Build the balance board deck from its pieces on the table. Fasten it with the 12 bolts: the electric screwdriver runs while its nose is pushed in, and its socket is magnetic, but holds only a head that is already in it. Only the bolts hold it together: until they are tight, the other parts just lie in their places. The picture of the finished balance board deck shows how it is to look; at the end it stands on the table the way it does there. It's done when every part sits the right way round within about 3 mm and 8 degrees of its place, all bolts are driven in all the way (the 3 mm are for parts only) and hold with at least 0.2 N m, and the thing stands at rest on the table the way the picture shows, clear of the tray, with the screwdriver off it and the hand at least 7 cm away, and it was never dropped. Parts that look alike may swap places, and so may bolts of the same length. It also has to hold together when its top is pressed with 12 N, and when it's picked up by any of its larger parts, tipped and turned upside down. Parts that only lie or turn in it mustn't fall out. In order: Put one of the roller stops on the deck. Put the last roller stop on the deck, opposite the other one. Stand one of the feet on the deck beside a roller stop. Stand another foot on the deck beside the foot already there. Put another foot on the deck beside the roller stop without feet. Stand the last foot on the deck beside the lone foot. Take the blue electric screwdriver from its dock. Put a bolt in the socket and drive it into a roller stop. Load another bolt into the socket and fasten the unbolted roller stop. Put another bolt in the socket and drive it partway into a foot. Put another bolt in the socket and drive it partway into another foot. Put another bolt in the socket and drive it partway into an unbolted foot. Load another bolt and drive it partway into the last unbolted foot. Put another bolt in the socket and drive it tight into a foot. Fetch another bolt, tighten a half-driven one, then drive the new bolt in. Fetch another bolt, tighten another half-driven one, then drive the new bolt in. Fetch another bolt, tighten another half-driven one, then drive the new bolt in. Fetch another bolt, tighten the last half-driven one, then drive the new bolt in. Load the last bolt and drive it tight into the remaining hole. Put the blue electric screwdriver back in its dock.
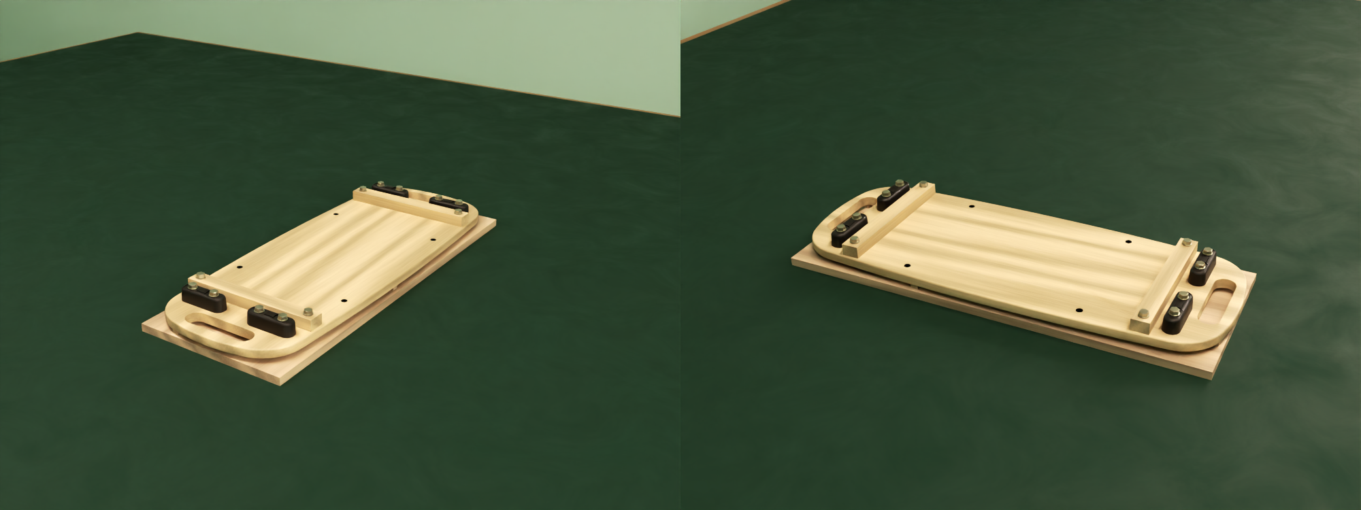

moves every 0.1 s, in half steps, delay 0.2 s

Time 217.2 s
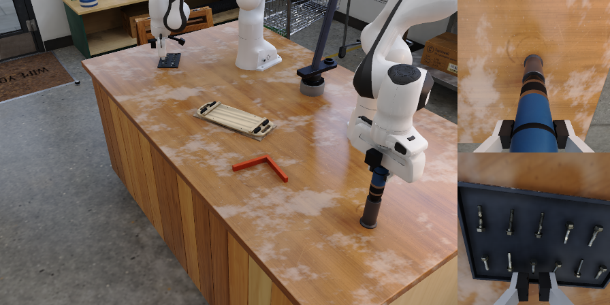C537 R420724734497600500510501400009e475578729 L595684464502600499554498416037e640567551

R500504500
hold
R500502500
hold
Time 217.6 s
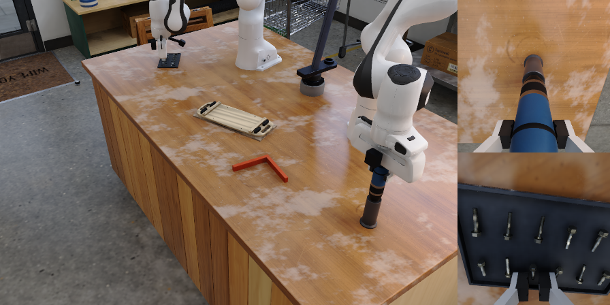C537 R420726734497600500510501400009e474579729 L595684464502600499554498416037e640567551

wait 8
L500498500
L498496501
R500502500 L498488501
L500478500
R500502500 L502468499
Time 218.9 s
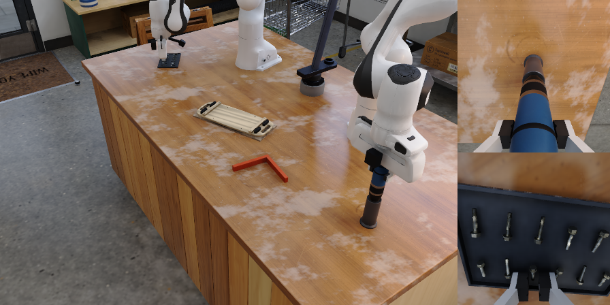C537 R420726734497600501510501400009e474579729 L595684464502600499554498416037e640567552

L500456500
L498444501
L498436501
L499434498
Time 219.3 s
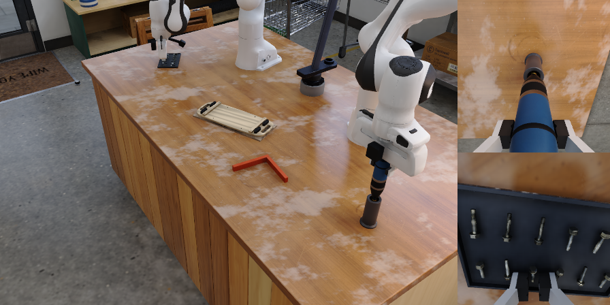C537 R420726734497600500510501400009e473579730 L595678464502600499554498416037e645568555

L500432497
L502438499e529510516
L500448500
L500464500
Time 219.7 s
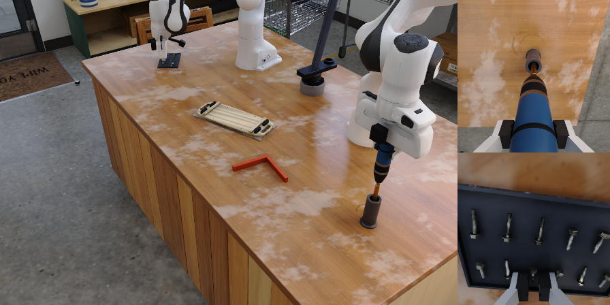C537 R419726734497600500510501400009e473579730 L595664464502600499554498416037e653569561

L499474498
L500486500
hold
hold
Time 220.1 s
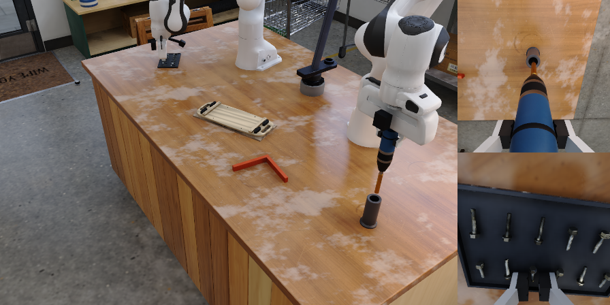C537 R419726734497600500510501400009e473579730 L595656464502600499554498416037e656570563

hold
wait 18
R500500500500500500497
hold
hold
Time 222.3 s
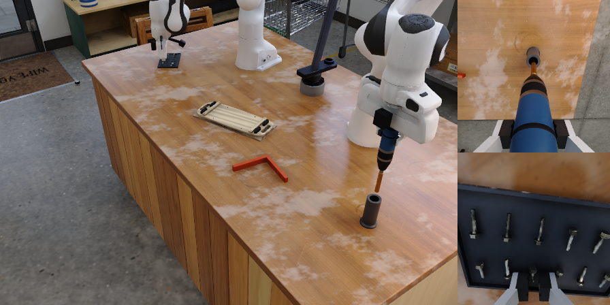C537 R419726734497600500510501400009e473579729 L595656464502600499554498416037e656570563

hold
R500500500500500500495
hold
hold
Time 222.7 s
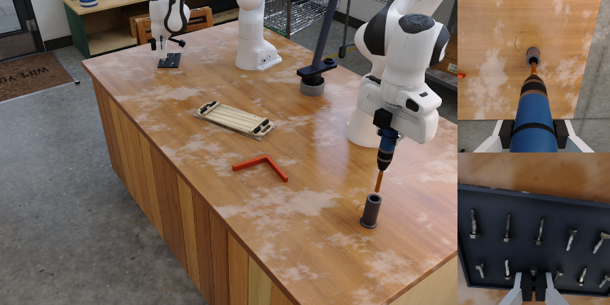C537 R420726734497600500510501400003e473579729 L595656464502600499554498416037e656570563

hold
hold
hold
hold
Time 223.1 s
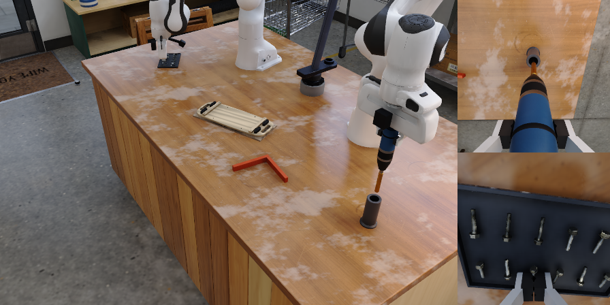C537 R420726734497600501510501400001e473579729 L595656464502600499554498416037e656570563

hold
hold
hold
hold
hold
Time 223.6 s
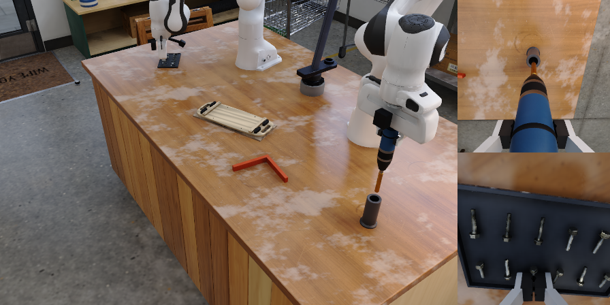C537 R420726734497600501510501400002e473579729 L595656464502600499554498416037e656570563

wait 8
L497496502
L490494510
L479490519
L464486535
L450482550
L438478561e513506511
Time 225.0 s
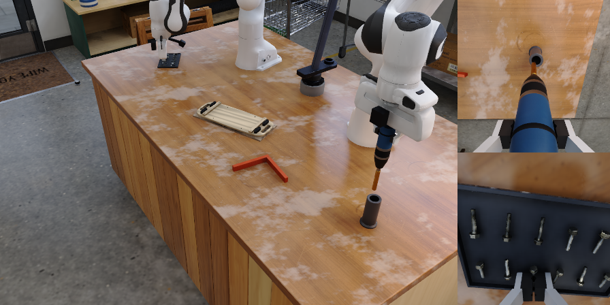C537 R420726734497600500510501400002e473579730 L593655466502600499554498416037e657571564

L430476567
L425474570
R500498500 L426476575
R500492500 L426478575e500500497
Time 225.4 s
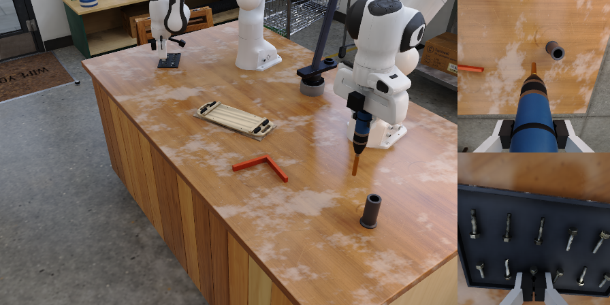C537 R419726734497600500510501400002e473579730 L580651478502600498555497416037e659571566

R500484500 L426478572
R502474496499500496500 L426478572
R505468487500502490500 L425480570
R507464465502502479500 L425484570
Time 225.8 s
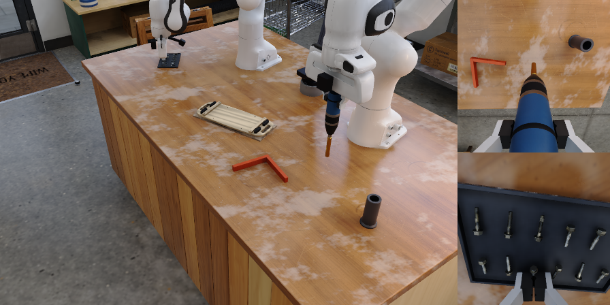C537 R420724734497600500510501400002e475578729 L564646494502600498555497416037e658571567

R512470445503502466500 L424484573e472490485
R517476424505504452500 L421484576
R523482408506506442500 L420482577
R523482398505508438500 L422484577
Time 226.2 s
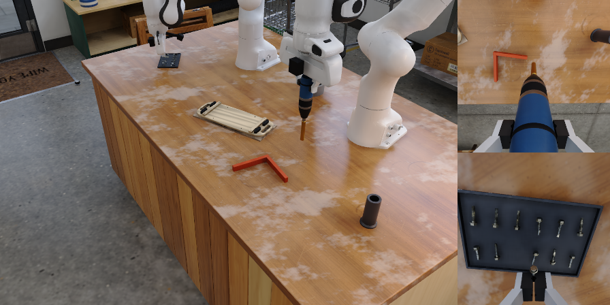C537 R421718727511599501508500400002e481574725 L548643509502600498555497416037e653569565

R522482393502510437500 L424486576
R523482391500512441500 L426488575
R524484389498512445500 L424490573
R522486389496516446500 L424492573e443488496
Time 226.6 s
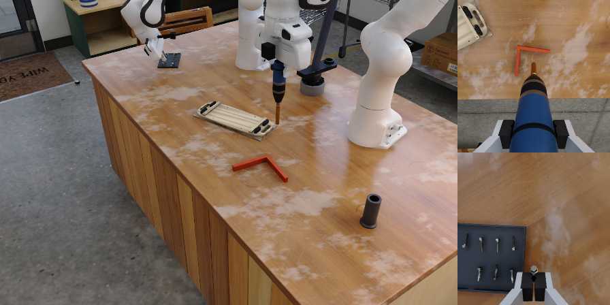C537 R426714706551586503502502400002e475578718 L532640526502600498555497416037e644566564

R521488387496518449500 L424496573
R522490389494520453500 L426500572
R521490392493524459500e455556492 L426502572
R521490395492528464500 L423502572
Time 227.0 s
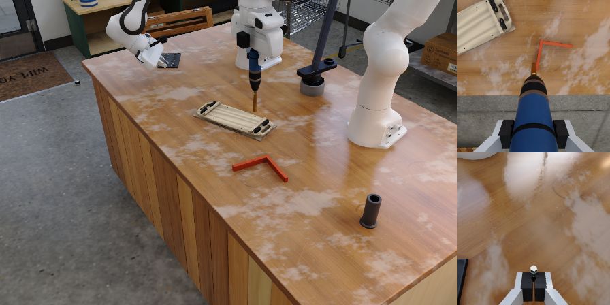C537 R430710683579561495492502400002e463588713 L515639542502600498555497416037e632563564

R518488394492530469500 L421502571
R517488390490532473500 L422502570
R516488388491536477500 L424500573
R517488390491538480500 L426504575
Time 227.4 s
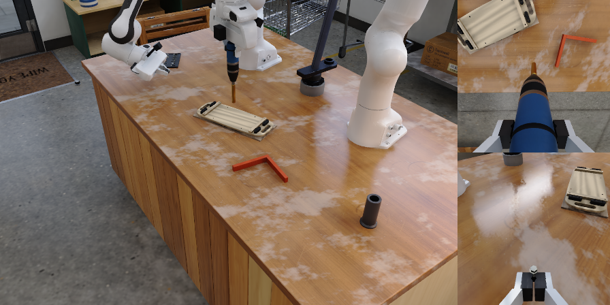C537 R435708660590538477474502403002e456598711 L499639557502600498555497416037e616562567

R517488392491540484500 L426508575
R517490392492540489500 L426510575
R515490396493540490500 L427508574
R517492407494536492500 L427510574
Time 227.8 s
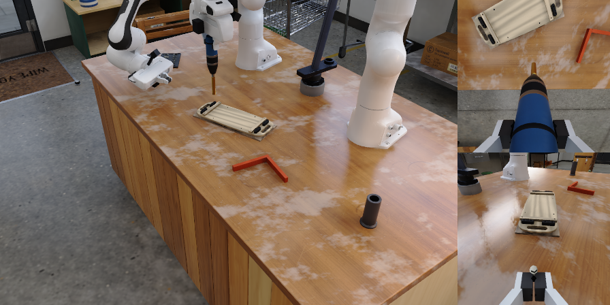C537 R438705636585522452450502413002e454601709 L483641573502600498555497416037e601565571

R519496423497528495500 L426512575
R520500442496518498500 L424514573
R517502461497510500500 L426514572
R512504479 L427512569e429552535
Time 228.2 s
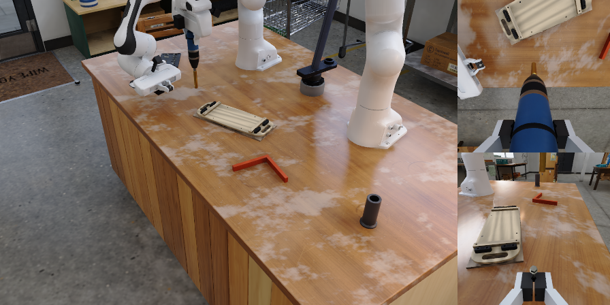C537 R442703617572515432431502428002e455600706 L467643589502600498555497416037e585571577

R509502489 L433512565
L447516553
L461520538
L475522523
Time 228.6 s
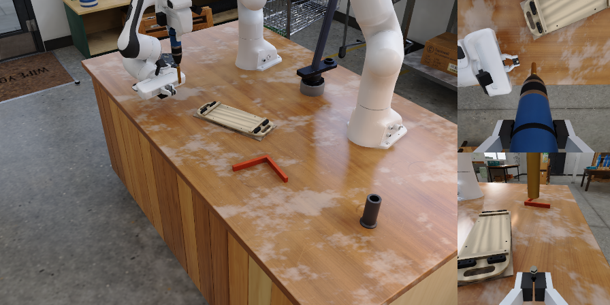C537 R445703611568514429428501431002e456601704 L451646604502600498555497416037e569582584

L486520512
L494514502
L498508501
hold
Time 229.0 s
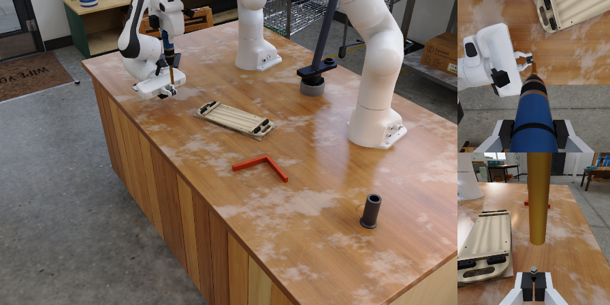C537 R445703611568514429428501431002e456600704 L445651610502600498555497416037e563589586

hold
hold
hold
hold
hold
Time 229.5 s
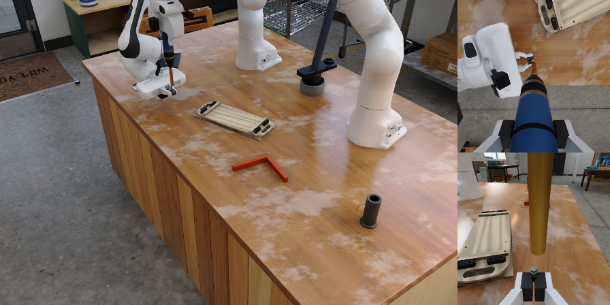C537 R445703611569514429428501431002e456600704 L445653610501600498555498416037e562589587

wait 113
L500500500
L500504500
L501508502
L502514503
L502516506
L502514503
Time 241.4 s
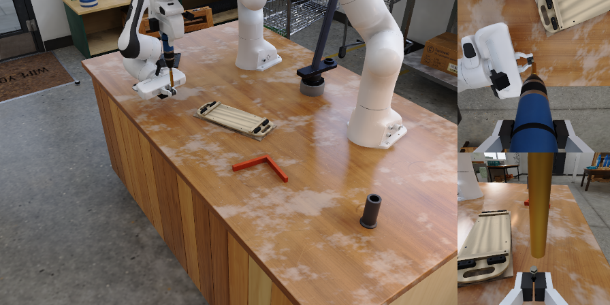C537 R445703611569514429428501431002e456600704 L445654610502600498555498416037e562590587

L501508502
L499504498500502500500
L497504500500512500500
L499502498500532500500
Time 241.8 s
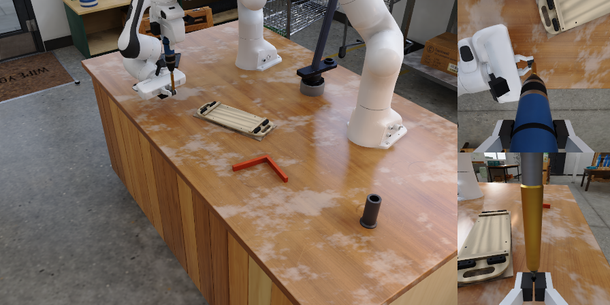C537 R445703611569514429428501431002e456600704 L445657611502600498555498416037e562590587

L500500500500552500500
L500500500500564500500
L500500500500570500500
L502500499500572500500
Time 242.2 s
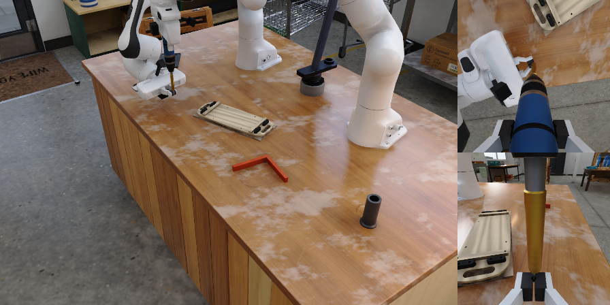C537 R445704611568514429428501431002e456601704 L445658611501600498534497406037e562590586

L502500499500572500500
L500500500500572500500
L500500500500564500500
L500500500500550500500
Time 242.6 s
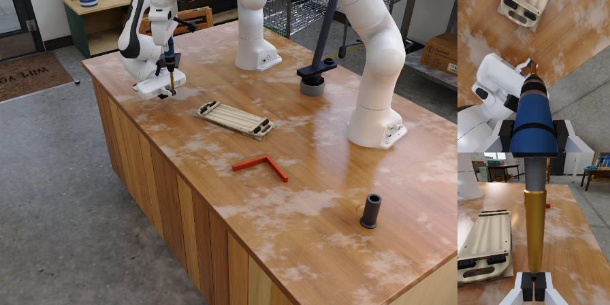C537 R445704611569514429428501431002e456601704 L445658611500600498480498402037e561590584

L500498500500532500500
R500498500 L500498500500514500500
hold
hold
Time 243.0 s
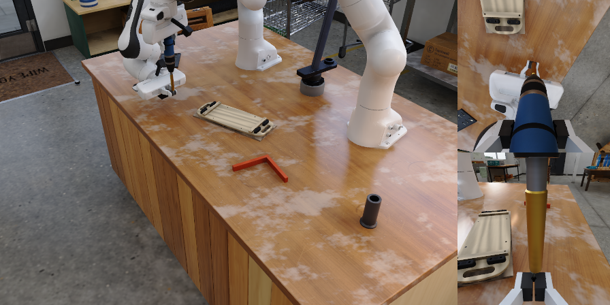C537 R445704611568514429428501431002e456601704 L445658611500600498444498417037e561590582

L500500500
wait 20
L500496500
L500494500
L500490500
L500490503
